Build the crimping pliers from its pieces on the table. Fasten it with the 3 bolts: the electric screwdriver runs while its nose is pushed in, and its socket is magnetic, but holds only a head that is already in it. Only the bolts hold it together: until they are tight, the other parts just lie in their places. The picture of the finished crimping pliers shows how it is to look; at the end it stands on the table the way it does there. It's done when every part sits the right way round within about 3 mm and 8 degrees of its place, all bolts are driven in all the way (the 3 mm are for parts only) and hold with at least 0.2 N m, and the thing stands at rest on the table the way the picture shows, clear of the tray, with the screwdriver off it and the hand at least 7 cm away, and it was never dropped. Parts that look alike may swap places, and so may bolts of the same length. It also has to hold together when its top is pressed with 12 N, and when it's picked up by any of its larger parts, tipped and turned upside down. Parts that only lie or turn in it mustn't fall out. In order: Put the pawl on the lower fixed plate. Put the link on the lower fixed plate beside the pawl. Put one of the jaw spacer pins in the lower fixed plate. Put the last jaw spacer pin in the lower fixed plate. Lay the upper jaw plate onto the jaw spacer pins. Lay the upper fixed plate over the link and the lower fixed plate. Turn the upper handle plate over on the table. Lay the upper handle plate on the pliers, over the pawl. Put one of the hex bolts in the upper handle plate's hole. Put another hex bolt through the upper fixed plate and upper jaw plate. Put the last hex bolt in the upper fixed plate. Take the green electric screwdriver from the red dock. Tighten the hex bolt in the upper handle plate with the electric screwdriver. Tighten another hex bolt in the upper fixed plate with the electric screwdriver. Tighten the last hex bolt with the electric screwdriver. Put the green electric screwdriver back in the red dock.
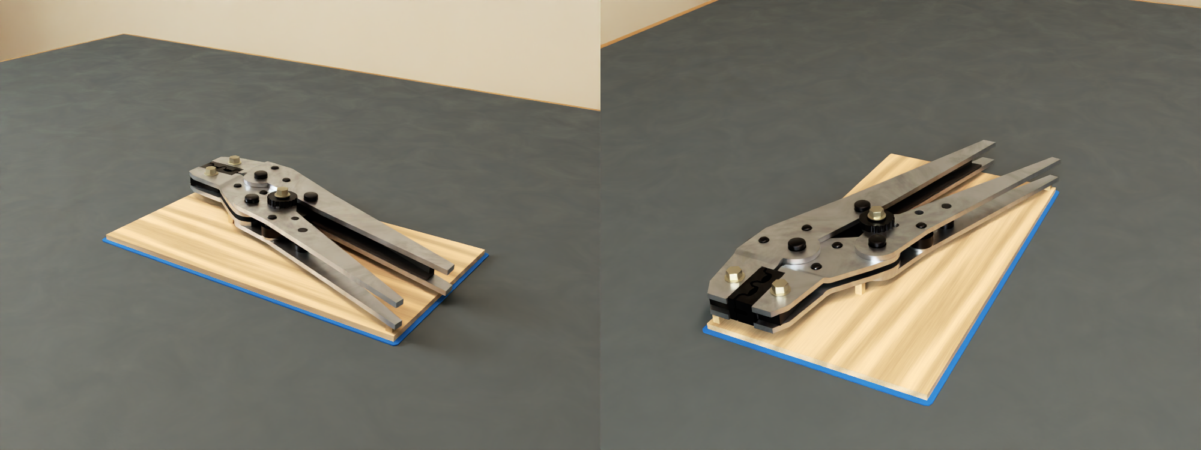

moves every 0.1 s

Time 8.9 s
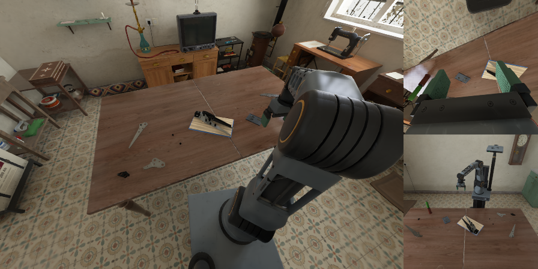C552 R578610349501600498401501487094e541539276

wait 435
R500499500
R500494500e500494500
R500486500e500486500
R500480500e500479500
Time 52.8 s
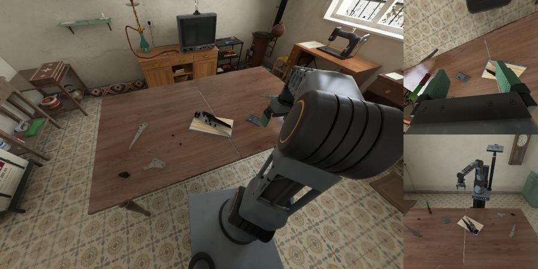C552 R578609349501600498401501487094e541539276

R500479500e500477500
R500482500e500481500
R500490500
hold
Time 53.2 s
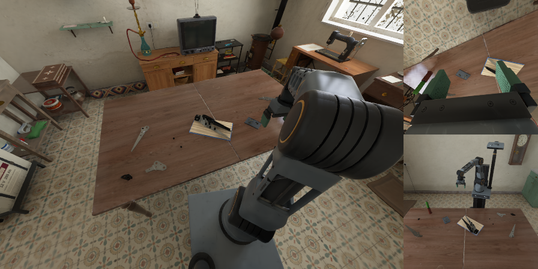C552 R578610349501600498401501487094e541539276

hold
hold
hold
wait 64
B500500499
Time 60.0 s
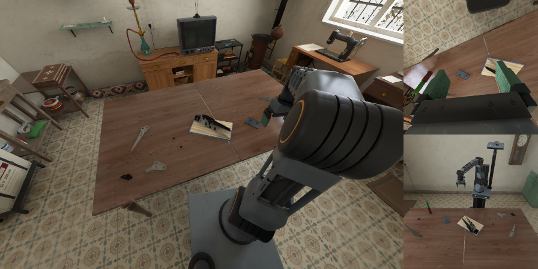C552 R578609349501600498401501487094e541539276

R502500500 B503500494
R505500498500501500500 B508500485
R510500496500503500500 B514500473
R514500494500505500500 B519499462
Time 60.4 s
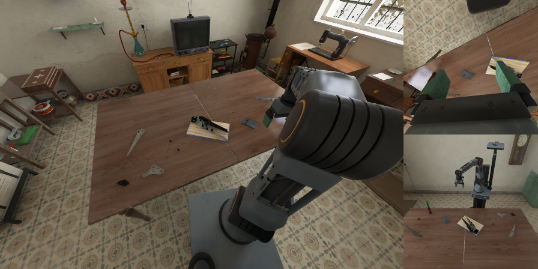C552 R581609348501600498401501490094e542539275

R516500493500505500500 B523499453
R516500493500505500500 B527499445
R514500494500504500500 B532498439
R512500494500504500500 B536498430
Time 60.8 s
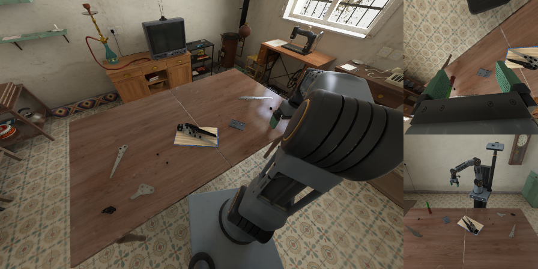C552 R587609345501600498400501496094e542539274

R511501495500504500500 B539497425
R509500495500503500500 B540497422
R508499495500502500500 B542497418
R506500497 B542497418
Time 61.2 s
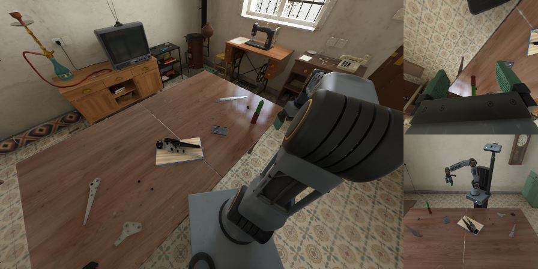C552 R591609343500600498400500500094e543539273

R504500498499501500500 B543496417
R502500498 B542496417
R500500500 B541497421
R498500501 B539497427
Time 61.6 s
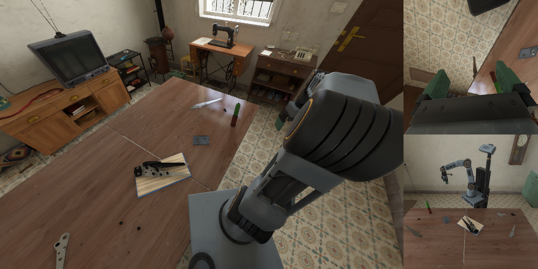C552 R591609342500600498400500501094e543539274

R495500503501499499500 B536497431
R494500505500498500500 B533498436
R493500504500497500500 B528498446
R490500505500496500500 B525498454
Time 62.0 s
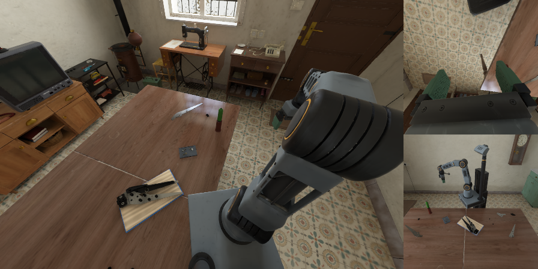C552 R589609344501600498400501498094e543539274

R488500506500496500500 B520499462
R488499506500496500500 B515499473
R486500507500496500500 B509499482
R485500507501496500500
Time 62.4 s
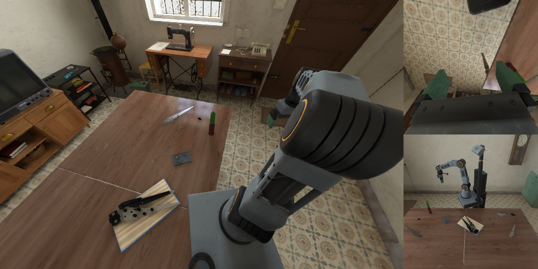C552 R583609347501600498400501492094e542539275

R484500507501495500500 B503499504
R483499507500495500500 B507499516
R481500509500494500500 B513500530
R479501510500494500500 B518500544
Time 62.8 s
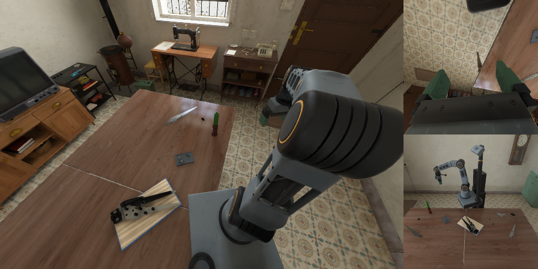C552 R577609350501600498401501485094e541539276

R478500508500494500500 B522501555
R480500507500494500500 B527501564
R482500506500495501500 B530502573
R484500505500495501500 B533502580
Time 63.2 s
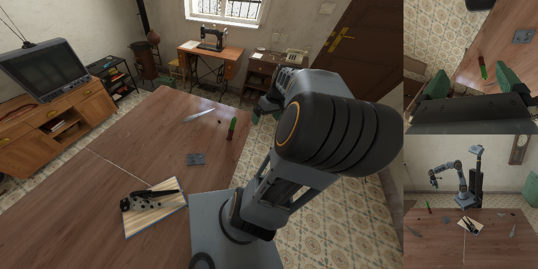C552 R568609353501600498403501476094e541539274

R486500504500496500500 B535503585
R489500503500497500500 B536503587
R493501503 B536503587
R497500500 B535503583
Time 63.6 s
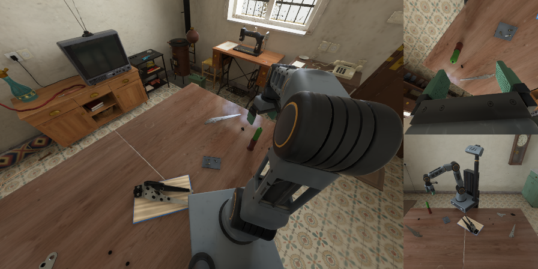C552 R564609355501600498404501473094e540539274

R501500499 B534503579
R505500498500501500500 B531503572
R508499497500502500500 B527502562
R512499496500504500500 B523502552
